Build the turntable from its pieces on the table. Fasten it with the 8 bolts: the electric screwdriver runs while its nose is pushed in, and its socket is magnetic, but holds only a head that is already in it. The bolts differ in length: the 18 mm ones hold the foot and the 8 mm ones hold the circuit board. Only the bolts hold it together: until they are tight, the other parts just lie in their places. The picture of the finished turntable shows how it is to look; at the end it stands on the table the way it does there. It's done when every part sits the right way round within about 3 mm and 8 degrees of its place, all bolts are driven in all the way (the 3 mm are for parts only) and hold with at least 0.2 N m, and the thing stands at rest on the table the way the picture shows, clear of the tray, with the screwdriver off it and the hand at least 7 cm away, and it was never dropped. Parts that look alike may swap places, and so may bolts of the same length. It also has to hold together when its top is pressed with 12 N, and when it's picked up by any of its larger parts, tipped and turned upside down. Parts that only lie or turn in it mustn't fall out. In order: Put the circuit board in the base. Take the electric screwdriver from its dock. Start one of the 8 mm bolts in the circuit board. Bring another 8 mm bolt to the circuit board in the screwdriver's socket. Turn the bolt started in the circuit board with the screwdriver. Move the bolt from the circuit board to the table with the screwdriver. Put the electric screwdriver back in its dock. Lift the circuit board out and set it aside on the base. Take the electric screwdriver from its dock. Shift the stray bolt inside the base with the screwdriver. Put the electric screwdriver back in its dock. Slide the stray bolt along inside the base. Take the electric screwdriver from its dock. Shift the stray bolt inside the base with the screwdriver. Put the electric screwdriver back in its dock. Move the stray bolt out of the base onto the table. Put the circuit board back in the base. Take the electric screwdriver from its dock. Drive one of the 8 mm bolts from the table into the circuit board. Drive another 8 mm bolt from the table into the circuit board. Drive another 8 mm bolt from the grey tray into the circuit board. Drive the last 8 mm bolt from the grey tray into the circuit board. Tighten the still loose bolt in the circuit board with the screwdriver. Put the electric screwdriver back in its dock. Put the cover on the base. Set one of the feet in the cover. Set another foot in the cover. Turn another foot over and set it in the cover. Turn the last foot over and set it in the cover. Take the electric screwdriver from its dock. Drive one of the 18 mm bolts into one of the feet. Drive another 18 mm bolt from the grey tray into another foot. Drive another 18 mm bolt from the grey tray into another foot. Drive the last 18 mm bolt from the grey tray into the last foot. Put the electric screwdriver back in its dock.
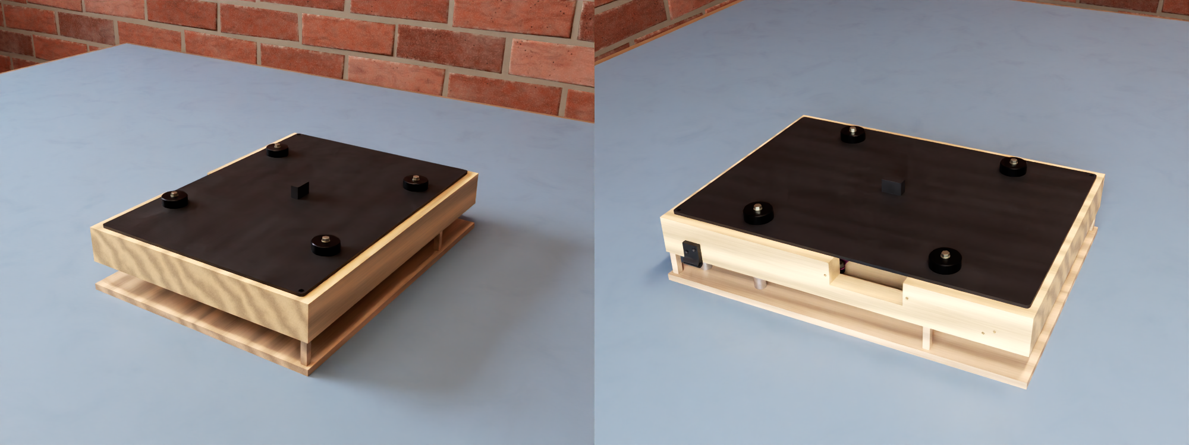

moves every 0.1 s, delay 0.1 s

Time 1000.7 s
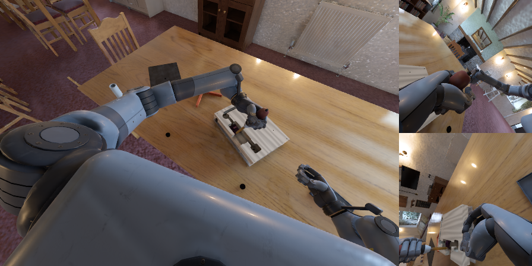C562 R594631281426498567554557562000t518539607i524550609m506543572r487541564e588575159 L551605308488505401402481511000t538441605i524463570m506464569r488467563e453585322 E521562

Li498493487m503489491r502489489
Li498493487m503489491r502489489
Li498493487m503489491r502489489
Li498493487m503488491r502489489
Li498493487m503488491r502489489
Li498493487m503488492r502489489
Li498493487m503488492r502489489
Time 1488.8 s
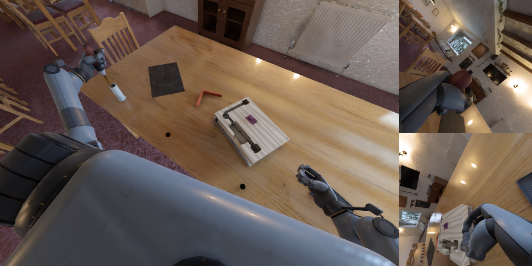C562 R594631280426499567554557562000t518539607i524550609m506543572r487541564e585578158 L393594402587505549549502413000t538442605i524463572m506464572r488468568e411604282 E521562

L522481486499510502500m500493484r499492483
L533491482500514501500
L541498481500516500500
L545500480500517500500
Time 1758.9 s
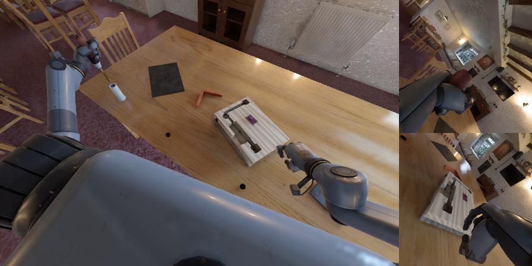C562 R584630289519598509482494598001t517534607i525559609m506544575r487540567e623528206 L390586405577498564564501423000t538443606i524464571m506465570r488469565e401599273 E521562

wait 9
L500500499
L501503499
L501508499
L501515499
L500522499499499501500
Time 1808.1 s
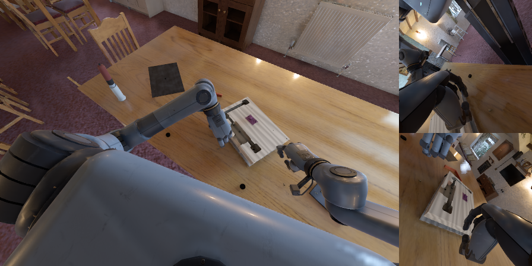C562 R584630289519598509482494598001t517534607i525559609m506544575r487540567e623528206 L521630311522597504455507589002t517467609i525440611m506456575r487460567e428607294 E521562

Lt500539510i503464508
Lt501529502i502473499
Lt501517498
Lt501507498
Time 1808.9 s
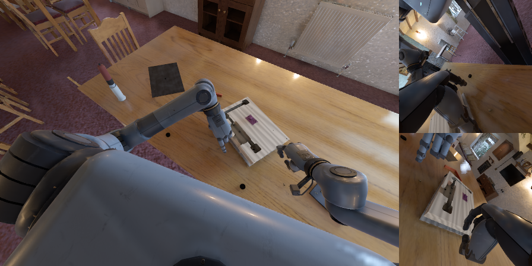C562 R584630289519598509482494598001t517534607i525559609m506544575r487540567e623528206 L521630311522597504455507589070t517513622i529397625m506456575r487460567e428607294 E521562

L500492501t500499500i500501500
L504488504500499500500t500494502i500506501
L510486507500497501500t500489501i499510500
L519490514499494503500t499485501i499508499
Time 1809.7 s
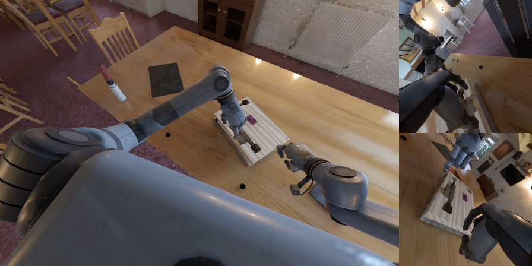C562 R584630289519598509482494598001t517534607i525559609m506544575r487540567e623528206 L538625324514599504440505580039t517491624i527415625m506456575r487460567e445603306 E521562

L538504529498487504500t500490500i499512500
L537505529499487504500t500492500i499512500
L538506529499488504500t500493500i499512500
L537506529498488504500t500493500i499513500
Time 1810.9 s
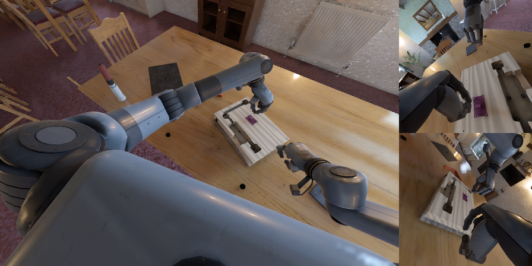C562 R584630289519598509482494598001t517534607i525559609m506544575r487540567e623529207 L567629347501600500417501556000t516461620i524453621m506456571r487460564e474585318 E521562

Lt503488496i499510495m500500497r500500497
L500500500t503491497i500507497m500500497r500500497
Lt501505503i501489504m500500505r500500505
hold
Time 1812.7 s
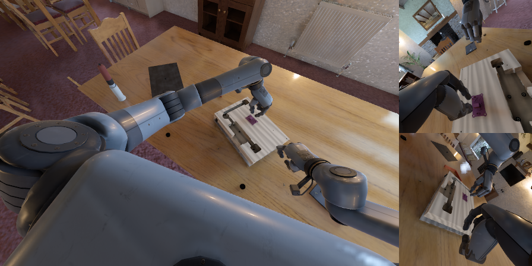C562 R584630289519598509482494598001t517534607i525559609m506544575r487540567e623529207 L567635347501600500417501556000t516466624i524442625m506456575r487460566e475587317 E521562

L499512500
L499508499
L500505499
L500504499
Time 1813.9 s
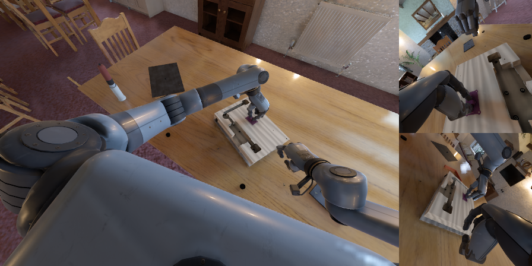C562 R584630289519598509482494598001t517534607i525559609m506544575r487540567e623529207 L567640347501600500417501556000t516466624i524446626m506456575r487460566e475588316 E521562

Lm500500497r500500497
hold
L500501500m500500497r500500498
hold
hold
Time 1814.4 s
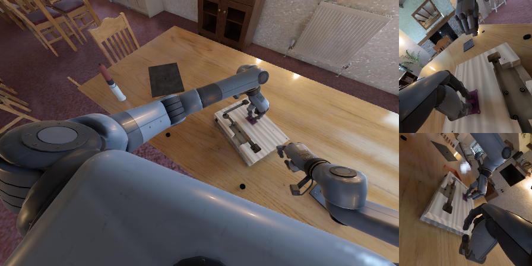C562 R584630289519598509482494598001t517534607i525559609m506544575r487540567e623529207 L567640347501600500417501556000t517465623i524445625m506456570r487459563e475588316 E521562

Lr500499499
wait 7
L500499500
L500497500
L499491500
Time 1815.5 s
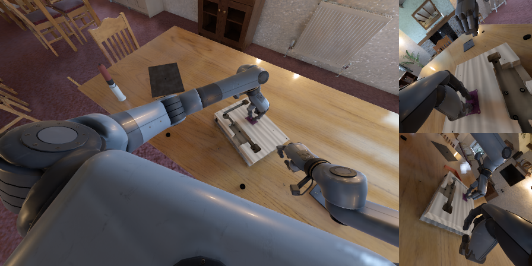C562 R584630289519598509482494598001t517534607i525559609m506544575r487540567e623529207 L567640347501600500417501556000t516465623i524445625m506456570r487459562e475588316 E521562

L498485500
L496481499
L493479497500501500500
L485483492
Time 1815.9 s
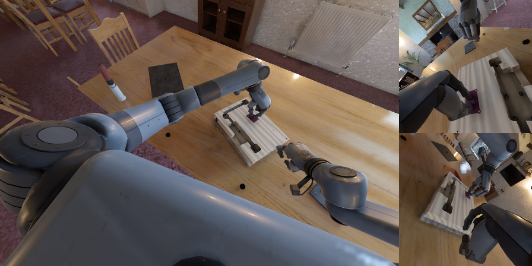C562 R584630289519598509482494598001t517534607i525559609m506544575r487540567e623529207 L565632346501600500417501556000t516465623i524445625m506456570r487459562e472587317 E521562

L475489488500502500500
L468494485499503500500e465512500
L466498483499503500500
L470505484
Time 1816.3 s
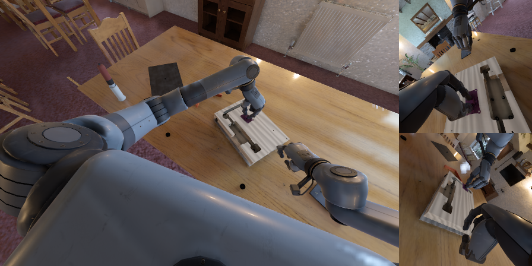C562 R584630289519598509482494598001t517534607i525559609m506544575r487540567e623528206 L553628340502600501419501559000t516465623i524445625m506456570r487459562e457592317 E521562

L477511487499502501500
L486514492
L493515496
L497512498
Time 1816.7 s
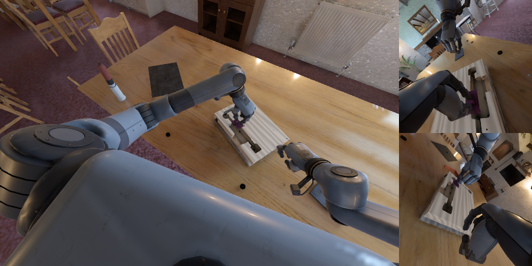C562 R584630289519598509482494598001t517534607i525559609m506544575r487540567e623528206 L545634336501600500420501561000t516465623i524445625m506456570r487459562e450596314 E521562

L499509499500501500500
L500505499
hold
L500500500
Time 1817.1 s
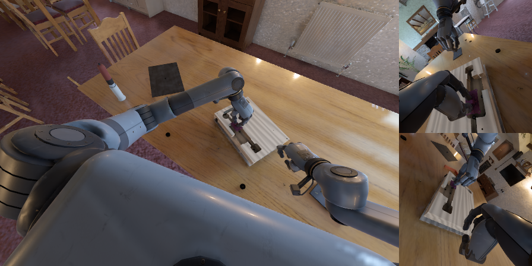C562 R584630289519598509482494598001t517534607i525559609m506544575r487540567e623528206 L545636336501600500421501561000t516465623i524445625m506456570r487459562e450597313 E521562

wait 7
Lt500497499
hold
hold
Lt501497500
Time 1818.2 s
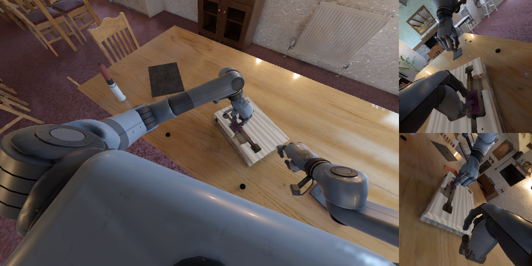C562 R584630289519598509482494598001t517534607i525559609m506544575r487540567e623528206 L545636336501600500421501561000t516465623i524445625m506456570r487459562e450597313 E521562

hold
hold
hold
hold
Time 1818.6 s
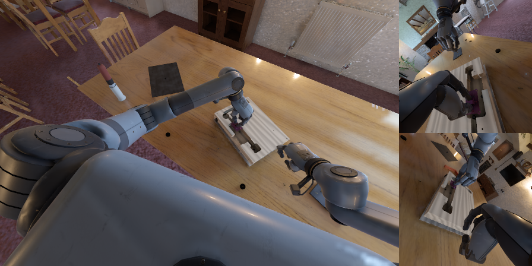C562 R584630289519598509482494598001t517534607i525559609m506544575r487540567e623528206 L545636336501600500421501561000t516465624i524445625m506456570r487459562e450597313 E521562

hold
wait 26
L500502500502500500500
L499504499504501501500
L499505499504502501500
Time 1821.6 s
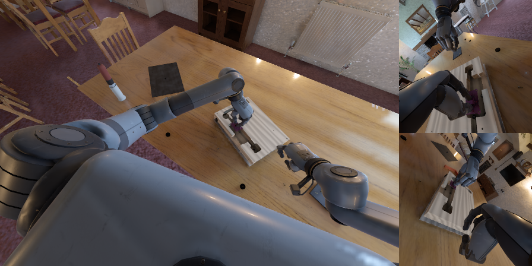C562 R584630289519598509482494598001t517534607i525559609m506544575r487540567e623528206 L545637335500600503421499562000t516465624i524445625m506456570r487459562e450597313 E521562

L500505500503502501500
L500505500503502501500
L500505499503501500500
L499505500
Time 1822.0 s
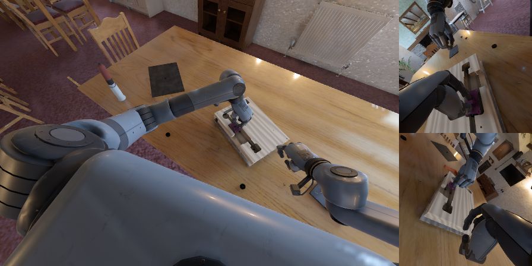C562 R584630289519598509482494598001t517534607i525559609m506544575r487540567e623528206 L545640335500600507423495564000t516465624i524445625m506456570r487459562e450597313 E521562

L499506500
L500506500
L500505500
L500505500
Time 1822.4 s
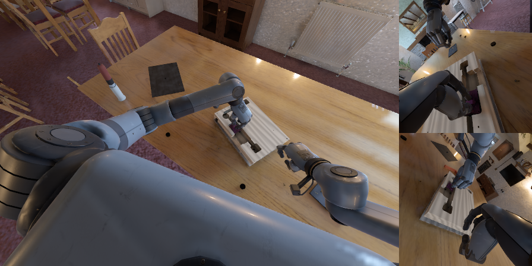C562 R584630289519598509482494598001t517534607i525559609m506544575r487540567e623528206 L545642335500600508423495563000t516465624i524445625m506456570r487459562e450598312 E521562

L500506500
L500505500
L500503500t502497499
L500503500
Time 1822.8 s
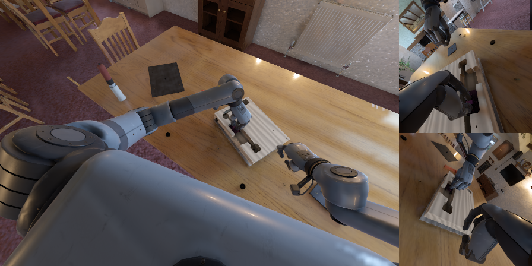C562 R584630289519598509482494598001t517534607i525559609m506544575r487540567e623528206 L545644336500600508423495563000t516465624i524445625m506456570r487459562e450598312 E521562

L500504500
L500503500t501497499
L499502500
hold
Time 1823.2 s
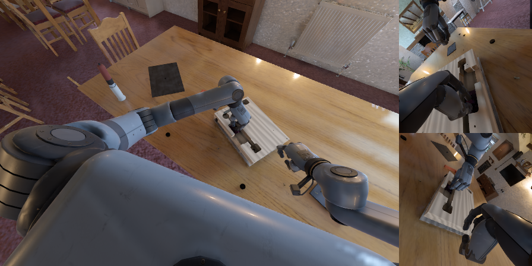C562 R584630289519598509482494598001t517534607i525559609m506544575r487540567e623528206 L545646336500600508423495563000t517464623i524446624m506456570r487459562e450598312 E521562

hold
Lt500498500
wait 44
L500500500
L501499499500501501500
L501499499500503501500
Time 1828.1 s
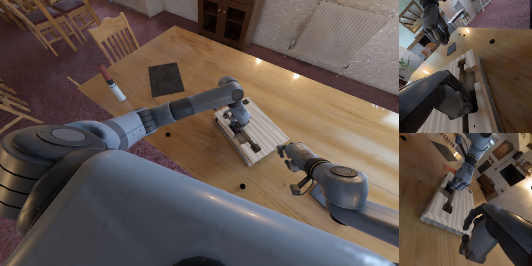C562 R584630289519598509482494598001t517534607i525559609m506544575r487540567e623528206 L545645335499600508423495564000t517463623i524447624m506456570r487459562e450598312 E521562

L501501499500503500500
hold
L500502500
hold
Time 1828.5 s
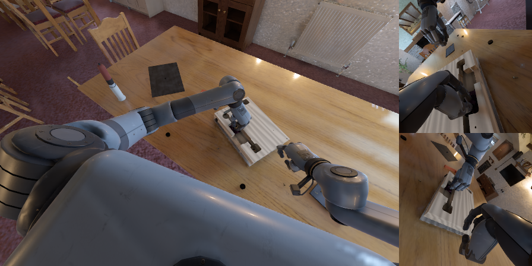C562 R584630289519598509482494598001t517534607i525559609m506544575r487540567e623528206 L545646335500600508425495566000t517463623i524448624m506456570r487459562e451598312 E521562

L500501500
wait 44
L500500500t500501500i500497501m500500501r500501502
L500499500t500504500i500493501m500500504r500501504
L500498500t500505500i501491501m500500505r500501504
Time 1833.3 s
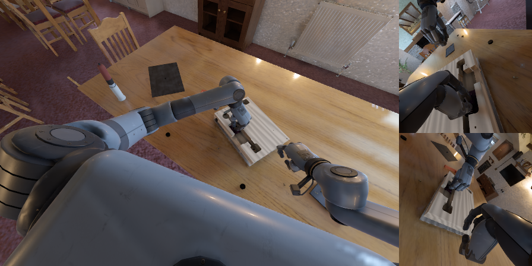C562 R584630289519598509482494598001t517534607i525559609m506544575r487540567e623528206 L545646335499600508425495566000t517464623i524446624m506456571r487460564e451598312 E521562

L500496500i501492501
L500495500t500505501i500494501
L500493500t500503500
L500489500i500498500
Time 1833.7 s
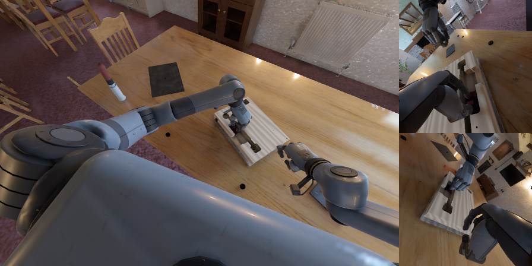C562 R584630289519598509482494598001t517534607i525559609m506544575r487540567e623528206 L545643335500600508425495566007t516470624i525437625m506456575r487460566e451597313 E521562

L500482500
L501472500
L501469500
L500475500
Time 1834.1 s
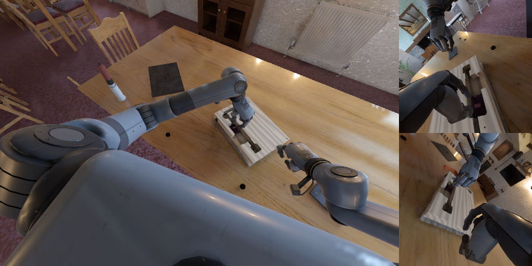C562 R584630289519598509482494598001t517534607i525559609m506544575r487540567e623528206 L545633335500600508425495566008t516470623i525437625m506456575r487460566e450595315 E521562

L500484500
hold
L500498500
hold
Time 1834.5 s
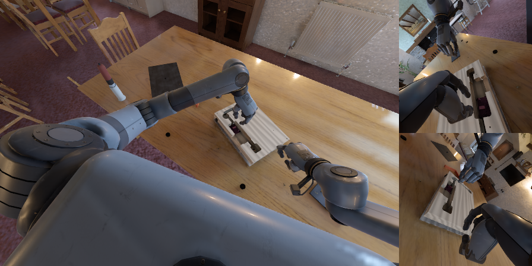C562 R584630289519598509482494598001t517534607i525559609m506544575r487540567e623528206 L545628335500600508425495566008t516470623i525437625m506456575r487460566e451594316 E521562

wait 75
Lt500501501i500498501
Lt500510502i501487502m500499511r500501505
Lt500525502i502474502m500485534r500497526
Lt501533500i503464499m500463546r498471550
Lt501531497m500443536r496444548
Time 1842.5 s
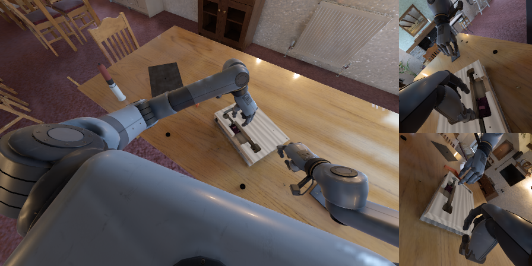C562 R584630289519598509482494598001t517534607i525559609m506544575r487540567e623528206 L545628335500600508425495566049t516492626i527411627m506443609r487457595e451594316 E521562

Lt500521496i502483496m500458517r496444527
Lm500475501r497464505
Lm500488499r498481498
Lm500492499r499490498
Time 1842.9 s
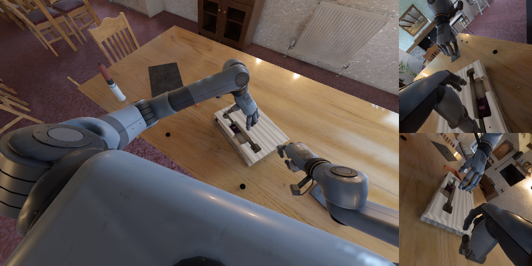C562 R584630289519598509482494598001t517534607i525559609m506544575r487540567e623528206 L545628335500600508425495566096t517513622i529394624m506398625r483399622e451594316 E521562

hold
Lr500498500
hold
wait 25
L499497500
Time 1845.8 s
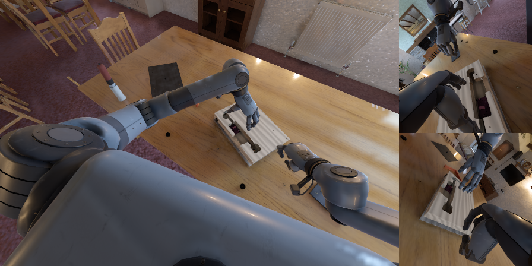C562 R584630289519598509482494598001t517534607i525559609m506544575r487540567e623528206 L545628335500600508425495566096t516513622i529394623m506393625r482393621e451594316 E521562

L499493500
L499487500500499500500
L500481500
L500473500498497501500
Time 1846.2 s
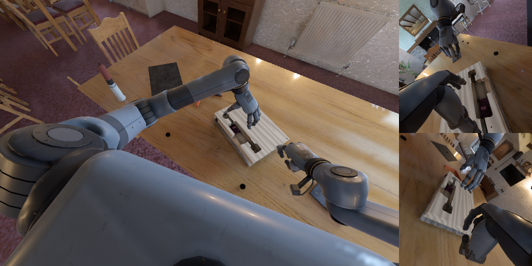C562 R584630289519598509482494598001t517534607i525559609m506544575r487540567e623528206 L545624335500600508424495565096t516513622i529394623m506393625r482393621e450593317 E521562

L501467500497494502500
L501461500496491503500
L500455501495489504500
L500451500494487504500
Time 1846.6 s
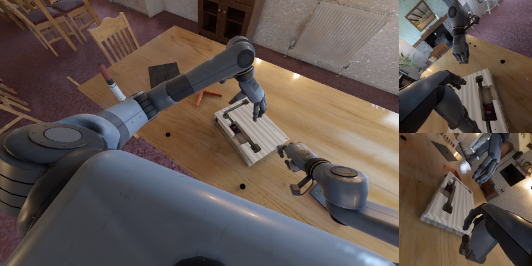C562 R584630289519598509482494598001t517534607i525559609m506544575r487540567e623528206 L545606335495600502417495555096t516513622i529394623m506393625r482393621e453587321 E521562

L500450500493485504500
L498453501492484504500
L495457503492484504500
L488466506492485503500
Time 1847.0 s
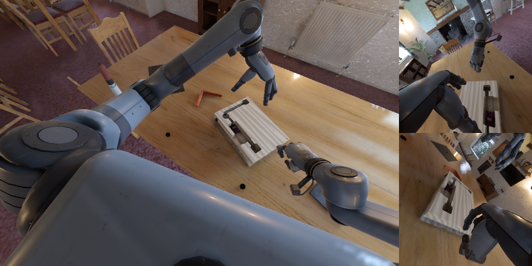C562 R584630289519598509482494598001t517534607i525559609m506544575r487540567e623528206 L544585335490599488406495534096t516513622i529394623m506393625r482393621e456580325 E521562

L479473509491484502500e481487507
L470483511491484502500
L463491514491484501500
L458497515491484501500
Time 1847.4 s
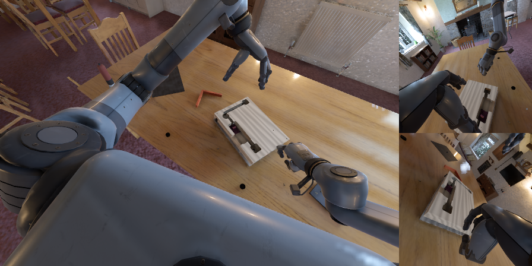C562 R584630289519598509482494598001t517534607i525559609m506544575r487540567e623528206 L532576340493596473401495511096t516513622i529394623m506393625r482393621e445578326 E521562

L455498516491484501500
L455501516491485500500
L454503516491484500500
L452502516491484499500
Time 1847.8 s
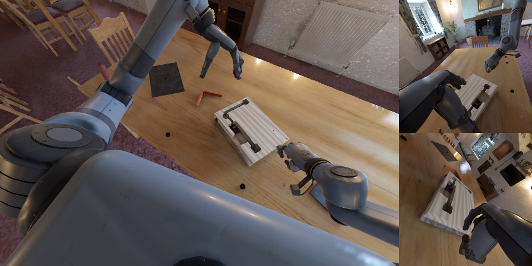C562 R584630289519598509482494598001t517534607i525559609m506544575r487540567e623528206 L513576347501591459401495487096t516513622i529394623m506393625r482393621e429582320 E521562

L451500516492485499500
L450500515492485498500
L450500514491484498500
L451501514491484497500
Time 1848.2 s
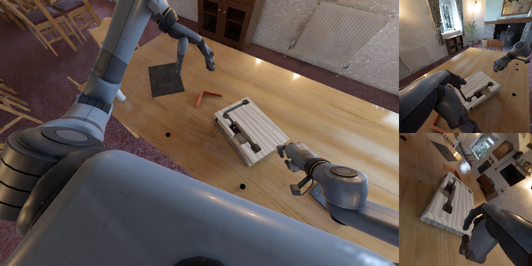C562 R584630289519598509482494598001t517534607i525559609m506544575r487540567e623528206 L491576353516585450407496463096t516513622i529394623m506393625r482393621e415584311 E521562

L452502516492484497500
L453502516493484496500
L454501516493485496500
L453501516493485495500
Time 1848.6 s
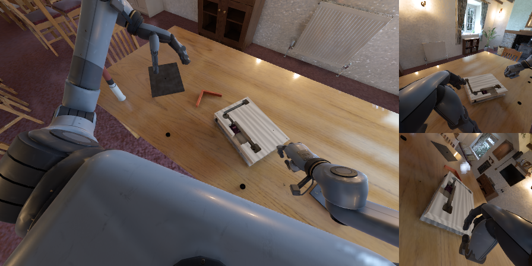C562 R584630289519598509482494598001t517534607i525559609m506544575r487540567e623528206 L473576359532578447417496444096t516513622i529394623m506393625r482393621e407585304 E521562

L451500516493484495500
L451500515493484495500
L454500513494485494500
L455501513495485493500
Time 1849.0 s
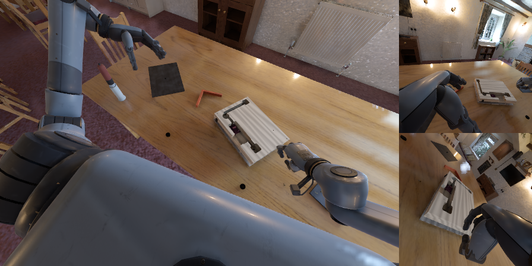C562 R584630289519598509482494598001t517534607i525559609m506544575r487540567e623528206 L452576367551569449433496426096t516513622i529394623m506393625r482393621e401586297 E521562

L453501514495484493500
L451501514496484493500
L451500513496484493500
L451499512496484493500
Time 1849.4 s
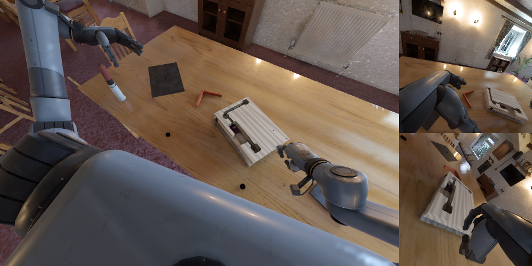C562 R584630289519598509482494598001t517534607i525559609m506544575r487540567e623528206 L428576374572557462455497411096t516513622i529394623m506393625r482393621e397586291 E521562

L451499513497484493500
L453501512498485492500
L453503512498485492500
L453504513498484492500
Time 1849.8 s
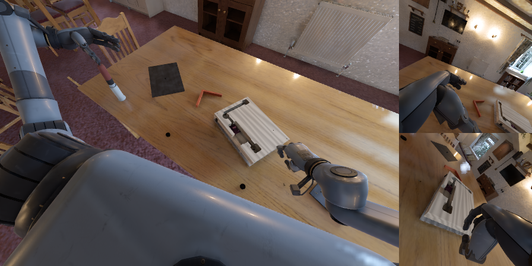C562 R584630289519598509482494598001t517534607i525559609m506544575r487540567e623528206 L406576380586546479478497403096t516513622i529394623m506393625r482393621e395584290 E521562

L454504513499484492500
L455503511500484492500
L455503510500484492500
L459506511501484492500
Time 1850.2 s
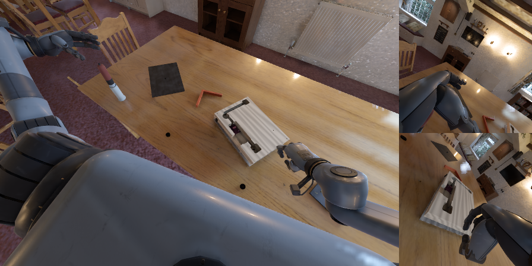C562 R584630289519598509482494598001t517534607i525559609m506544575r487540567e623528206 L386577386594534501502497400096t516513622i529394623m506393625r482393621e394580291 E521562

L464511512502484492500
L471519510502483492500
L478526508502483492500
L486533504502484492500
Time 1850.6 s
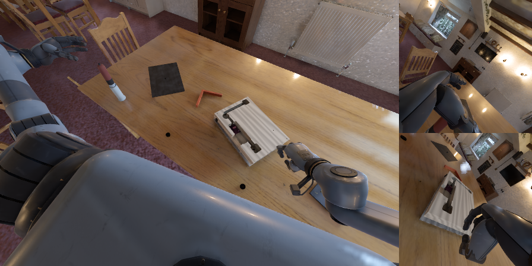C562 R584630289519598509482494598001t517534607i525559609m506544575r487540567e623528206 L372584391594521525526498404096t516513622i529394623m506393625r482393621e395583291 E521562

L493539501503485492500
L497543500503487494500
L499543499502489495500
L501540500502492496500
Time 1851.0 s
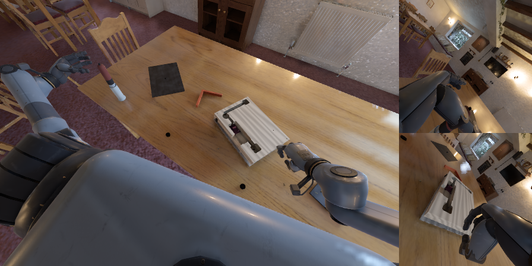C562 R584630289519598509482494598001t517534607i525559609m506544575r487540567e623528206 L369602391589511544545499411096t516513622i529394623m506393625r482393621e402595286 E521562

L501536501502494497500
L501527502
L501519501
L500512500
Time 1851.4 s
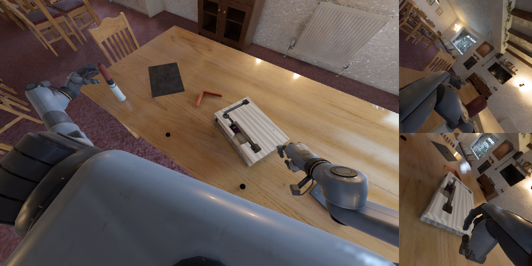C562 R584630289519598509482494598001t517534607i525559609m506544575r487540567e623528206 L370615392587507549549499413096t516513622i529394623m506393625r482393621e404596287 E521562

L499508499
L499504499
hold
hold
